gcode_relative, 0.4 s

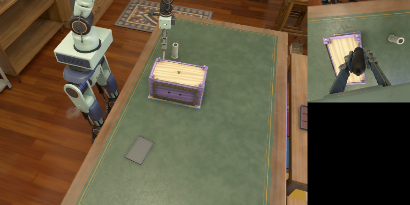R 415 169 1050, -1 -1 -100, -20 98 -1, 30. Base. Camera 738 -1001 2000, -20 60 -77, 95 31 -1

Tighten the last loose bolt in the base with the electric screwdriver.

G91 G1 X-0.1 Y1.0 Z0.0 A0.0 B0.0 C0.0 S0.3
